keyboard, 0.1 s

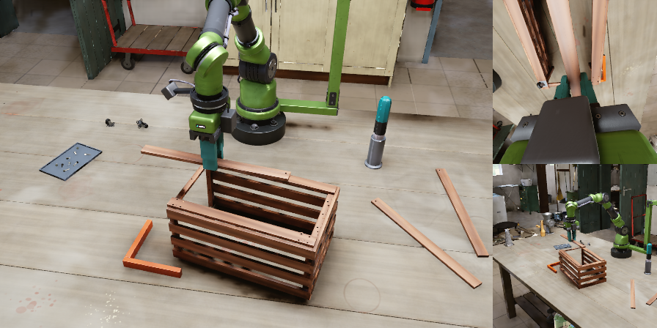R -72 564 751, -1 100 1, -30 0 -96, 23. Camera 805, -1 61 79, 100 1 0

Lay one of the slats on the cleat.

> d16 f12 s10 e1 x23
